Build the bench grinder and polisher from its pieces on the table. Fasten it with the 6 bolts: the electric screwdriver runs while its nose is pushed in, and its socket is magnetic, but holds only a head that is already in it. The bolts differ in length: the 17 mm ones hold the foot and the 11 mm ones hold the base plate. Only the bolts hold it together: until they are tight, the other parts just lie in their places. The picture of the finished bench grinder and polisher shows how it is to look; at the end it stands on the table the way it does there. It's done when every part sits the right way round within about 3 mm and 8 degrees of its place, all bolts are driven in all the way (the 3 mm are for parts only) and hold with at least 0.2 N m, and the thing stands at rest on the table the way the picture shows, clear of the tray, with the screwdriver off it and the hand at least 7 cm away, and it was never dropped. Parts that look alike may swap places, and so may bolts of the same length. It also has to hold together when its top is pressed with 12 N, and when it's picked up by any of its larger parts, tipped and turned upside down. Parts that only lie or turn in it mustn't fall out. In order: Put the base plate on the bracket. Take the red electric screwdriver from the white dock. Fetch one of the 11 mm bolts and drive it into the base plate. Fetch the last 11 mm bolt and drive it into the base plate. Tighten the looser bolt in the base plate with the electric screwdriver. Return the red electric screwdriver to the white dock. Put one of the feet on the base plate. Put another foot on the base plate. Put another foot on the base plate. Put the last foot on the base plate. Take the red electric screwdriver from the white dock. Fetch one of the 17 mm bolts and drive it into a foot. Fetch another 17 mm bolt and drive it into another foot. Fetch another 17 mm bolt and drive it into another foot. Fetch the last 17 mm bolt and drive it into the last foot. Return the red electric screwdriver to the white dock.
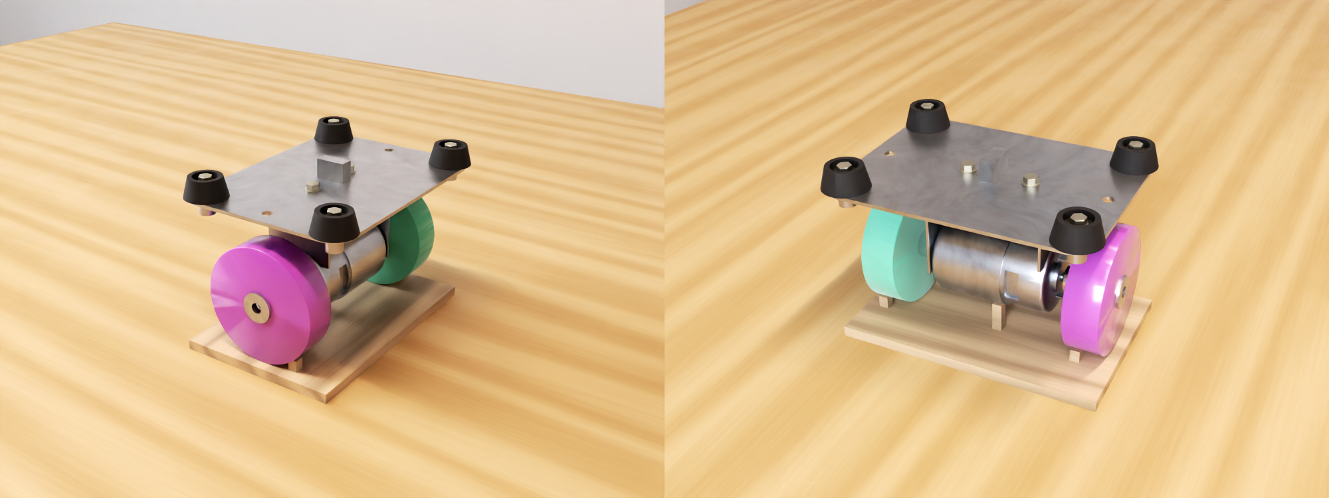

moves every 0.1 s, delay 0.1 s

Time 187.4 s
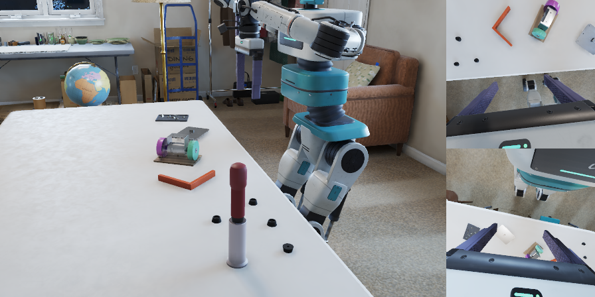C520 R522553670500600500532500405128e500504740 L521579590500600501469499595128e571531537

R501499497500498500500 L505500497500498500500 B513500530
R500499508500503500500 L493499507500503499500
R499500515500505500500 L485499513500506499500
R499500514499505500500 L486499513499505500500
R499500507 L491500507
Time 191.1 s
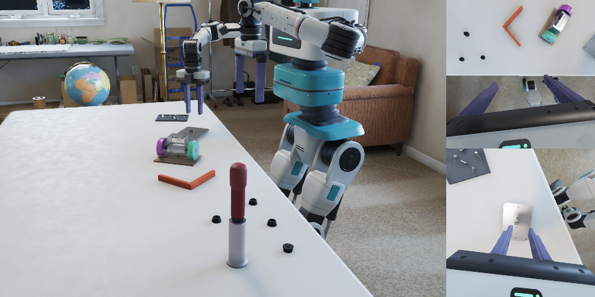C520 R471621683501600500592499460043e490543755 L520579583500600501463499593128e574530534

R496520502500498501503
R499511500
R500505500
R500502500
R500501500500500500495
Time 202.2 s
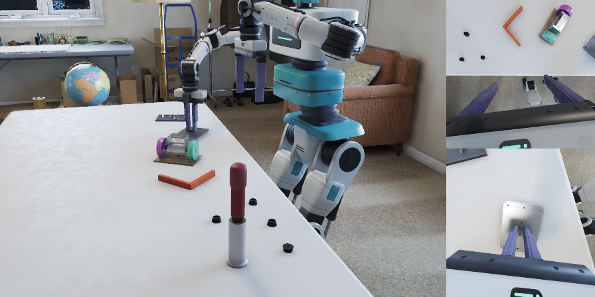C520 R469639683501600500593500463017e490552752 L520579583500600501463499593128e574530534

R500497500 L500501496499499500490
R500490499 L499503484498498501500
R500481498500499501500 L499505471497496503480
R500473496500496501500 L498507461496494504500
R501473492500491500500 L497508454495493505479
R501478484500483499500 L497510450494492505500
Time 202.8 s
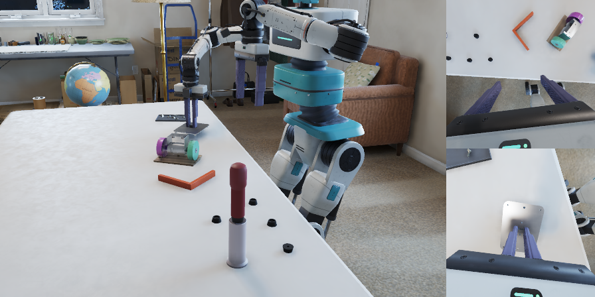C520 R469632682500600500594500466017e490549753 L519581571497600497458501591108e581532532

R502483475500476500500e490492479 L499511449493492505490
R501485470500471500500 L499510449493492505500
R501487469500469500500 L499509448494492505490
R501487468500468500500 L497508449494493505500
R502487467499468500500 L496508449493493506495
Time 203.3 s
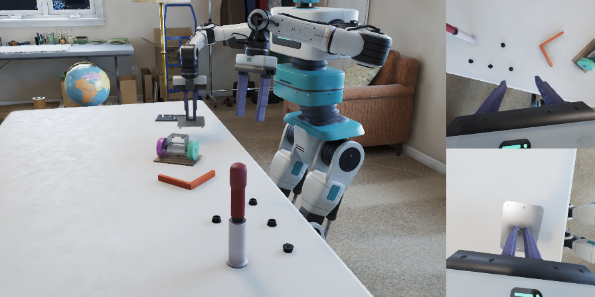C520 R469622669500600500599500512017e484546742 L518587543489598485444506583079e594535529

R502488468499468501500 L496508449493492506500
R502488468499468501500e495493470 L497508449494492506497
R502488467500468500500 L498508449495493507500
R502489468500469500500 L498509449495493507497
R501490469500469501500 L497509449495493507500
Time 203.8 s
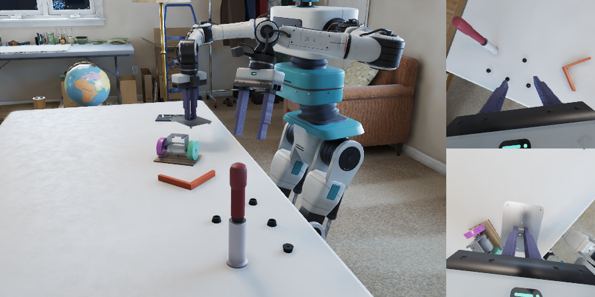C520 R470616651500600500574500568017e481543725 L515591515481594473432507573071e603537529

R500491471499471501500 L496508449494493508496
R501495477499477500500 L498508448494493508500
R501498485500485500500 L499509448495493507497
R501501493500492501500 L498508448495493507500
R500502498 L497508451495493507500
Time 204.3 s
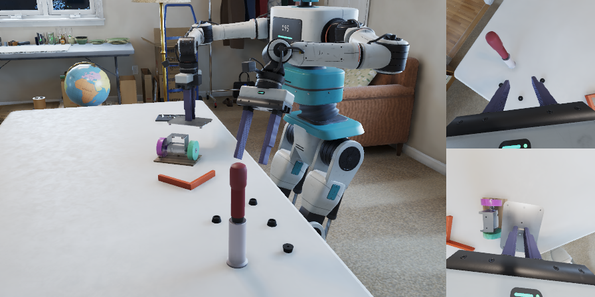C520 R470613638500600500535500594017e481542711 L514596485474588462422504563061e605539529

L496510458495494507500
R500499500500500499500 L496513468496496506500e494502500
L498516482
L499514493499499502500
L499511499499499501500
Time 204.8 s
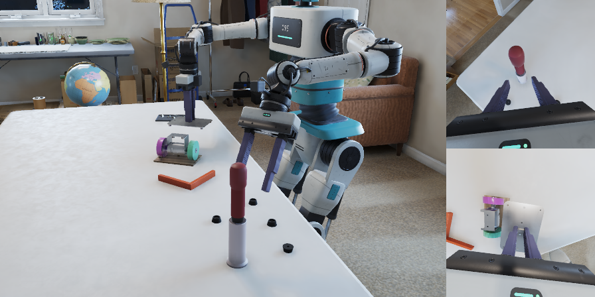C520 R470613637500600500532500595017e481542711 L513603465469583453417500555061e601541529

L499506500
hold
hold
hold
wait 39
R499500497
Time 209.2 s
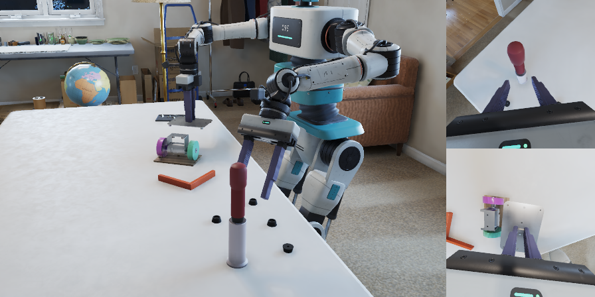C520 R470613637500600500532500595017e481542711 L512606465469582452416500554061e601542529

R497500490
R494500482500499500500
R492499476
R491499473500498501500
R491500472
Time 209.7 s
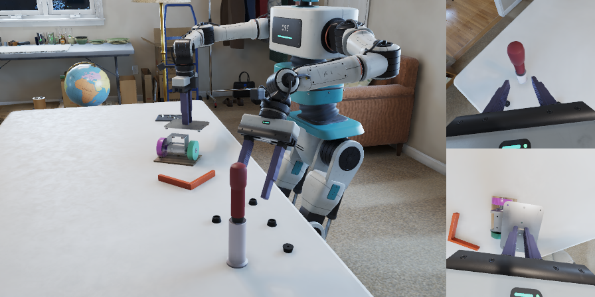C520 R468614630501600500532500595017e482543703 L513606465469582452416500554061e601542529

R490500472
R490501473500499500500
R491502476500498500500
R495505483
R497507491
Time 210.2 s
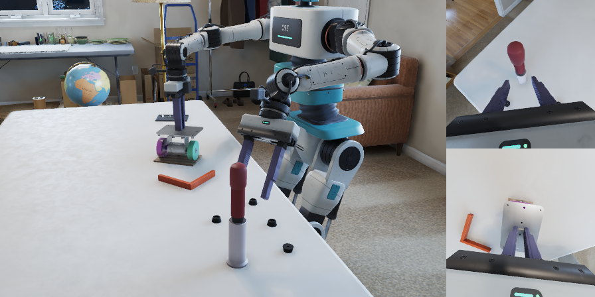C520 R462615614501600501528499596017e489543684 L513606465469582452416500554061e601542529

R498507497
R499505499
R500503500
R500501500
hold
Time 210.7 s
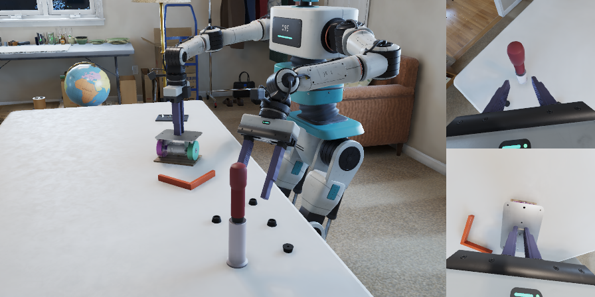C520 R461618613501600500528499596017e490545681 L512606465469582453416500554061e601542529

R500501500500500500519
hold
hold
hold
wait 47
L497503496
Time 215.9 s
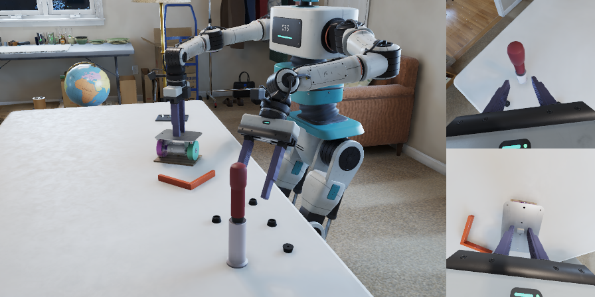C520 R461618613501600500528499596036e490545681 L513606465469582452416500554061e601542529

L494506491
R500500500 L490509486
L488511483
L489509483
L490506484
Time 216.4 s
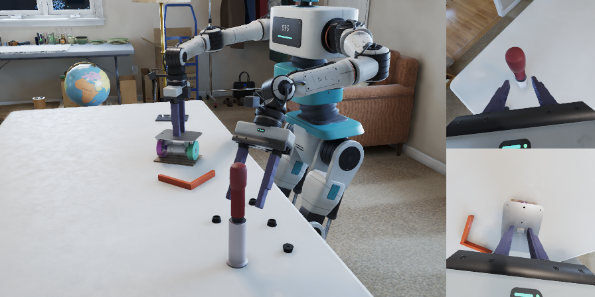C520 R461618613501600500528499596036e490545681 L508610459469583453416500554061e593545530

L492503486
L493501488
L495499492
L497499496
L500499498
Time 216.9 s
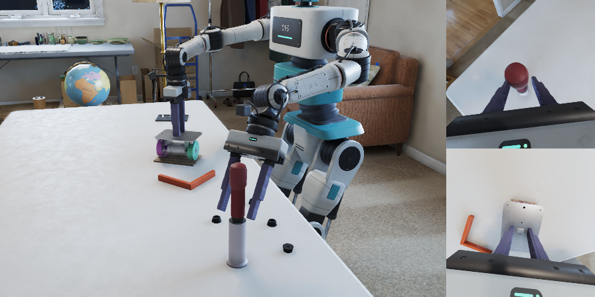C520 R461618613500600500528499596036e490545681 L504612452469583453416499554061e583546532

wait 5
L500500500500500500460
L500500500500500500460
L500500500500500500460
hold
hold
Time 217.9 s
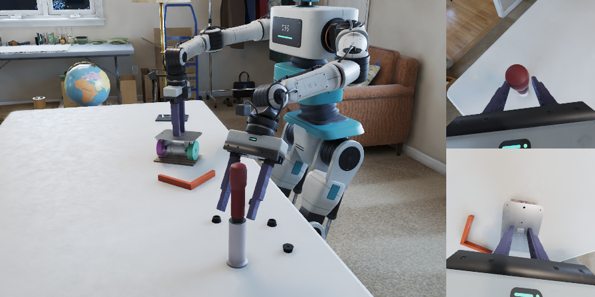C520 R461618613501600500528499596036e490545681 L504612452469582452416500554061e583546532

L500500500500500500460
L501500499500500500490
L501500499500500500490
L501500499500500500490
hold
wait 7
